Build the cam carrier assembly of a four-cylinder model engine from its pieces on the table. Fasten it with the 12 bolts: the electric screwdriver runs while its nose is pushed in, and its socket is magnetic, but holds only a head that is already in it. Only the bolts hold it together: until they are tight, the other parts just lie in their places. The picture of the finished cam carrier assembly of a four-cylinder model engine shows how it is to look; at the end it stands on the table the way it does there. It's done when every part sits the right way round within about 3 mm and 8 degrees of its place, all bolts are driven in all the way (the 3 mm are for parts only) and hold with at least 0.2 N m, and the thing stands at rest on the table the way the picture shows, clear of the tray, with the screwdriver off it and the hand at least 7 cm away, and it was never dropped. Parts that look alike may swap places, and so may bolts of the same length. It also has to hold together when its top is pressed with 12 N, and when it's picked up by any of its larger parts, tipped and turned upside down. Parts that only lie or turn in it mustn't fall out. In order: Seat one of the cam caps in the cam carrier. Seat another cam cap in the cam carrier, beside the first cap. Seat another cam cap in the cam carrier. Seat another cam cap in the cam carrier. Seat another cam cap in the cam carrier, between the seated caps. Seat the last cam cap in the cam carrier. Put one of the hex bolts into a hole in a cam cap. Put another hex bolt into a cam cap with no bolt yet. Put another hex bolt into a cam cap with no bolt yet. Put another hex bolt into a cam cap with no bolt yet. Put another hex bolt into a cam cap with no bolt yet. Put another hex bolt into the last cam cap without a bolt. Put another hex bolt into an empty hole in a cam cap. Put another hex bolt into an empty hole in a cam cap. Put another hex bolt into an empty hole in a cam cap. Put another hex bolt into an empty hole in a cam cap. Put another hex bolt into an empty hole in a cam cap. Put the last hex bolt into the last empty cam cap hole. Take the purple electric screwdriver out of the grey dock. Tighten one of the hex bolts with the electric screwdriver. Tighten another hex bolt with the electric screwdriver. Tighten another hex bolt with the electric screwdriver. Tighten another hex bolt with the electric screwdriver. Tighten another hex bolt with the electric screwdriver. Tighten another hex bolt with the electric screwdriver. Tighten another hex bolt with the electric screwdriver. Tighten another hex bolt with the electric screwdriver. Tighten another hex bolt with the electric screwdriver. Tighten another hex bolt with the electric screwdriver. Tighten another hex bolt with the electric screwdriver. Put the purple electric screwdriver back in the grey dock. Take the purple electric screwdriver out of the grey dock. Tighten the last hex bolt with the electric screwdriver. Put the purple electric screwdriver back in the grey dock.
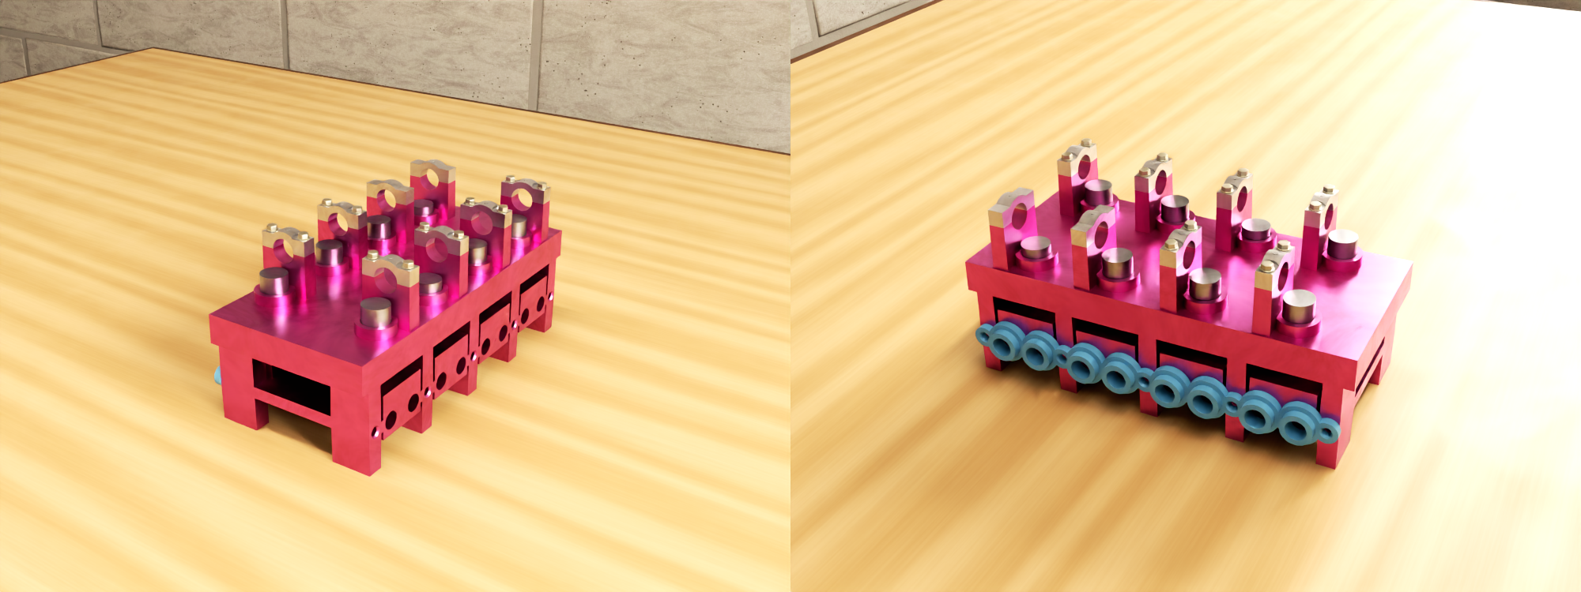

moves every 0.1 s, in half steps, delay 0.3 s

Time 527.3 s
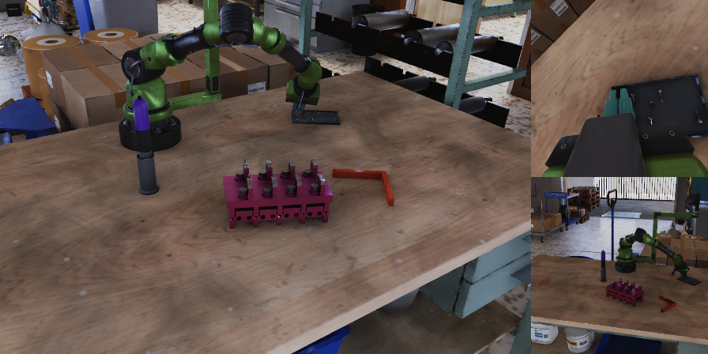C529 R529652630492576564599510499006e485567549

R500462487499500502500
R503458470490500503500
R507458452482502506500
R507458429474502510500
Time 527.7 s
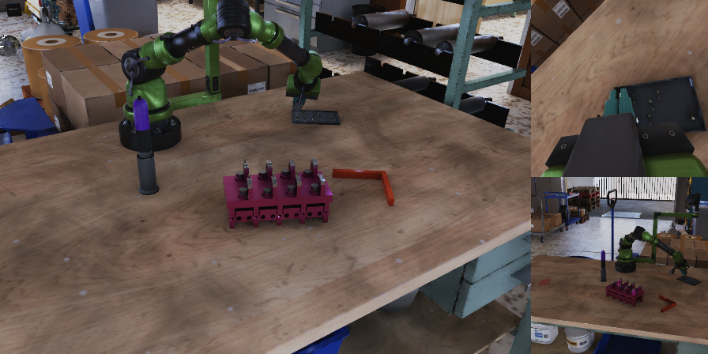C529 R529645629492577564599511499006e482563548

R506458414469504511500
R504458404469504511500
R500462399469506511500
R497468396469506511500
